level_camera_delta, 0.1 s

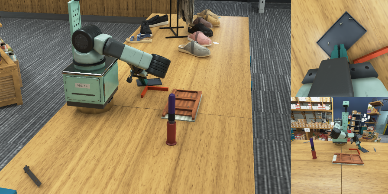R -18 880 2085, 27 83 49, 88 0 -48, 8. Camera 901, -1 43 90, 100 1 0

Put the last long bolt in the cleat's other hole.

R500500500500500500499
